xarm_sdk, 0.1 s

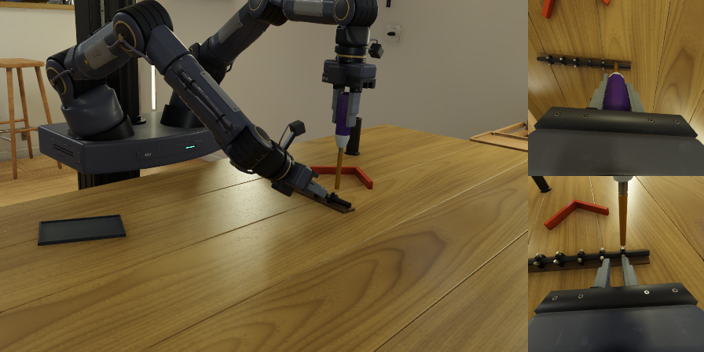R 627 59 36, 14 83 -53, 99 -16 0, 20. L 651 102 194, -1 -1 -100, 99 -16 -1, 31. Base. Camera 1265 -798 397, -65 70 -30, 72 69 5
right.set_servo_cartesian([626.8, 59.0, 36.4, 179.7, -57.8, 80.9])
right.set_gripper_position(154)
left.set_servo_cartesian([650.7, 101.6, 194.3, -179.6, 0.5, 80.6])
left.set_gripper_position(241)
base.move(0.0, 0.0, 0.0)

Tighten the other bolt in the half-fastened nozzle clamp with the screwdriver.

right.set_servo_cartesian([604.9, 65.8, 34.6, 179.8, -57.8, 80.9])
left.set_servo_cartesian([650.6, 101.8, 195.1, -179.7, 0.5, 80.6])
left.set_gripper_position(0)
base.move(0.1, 0.0, 0.0)
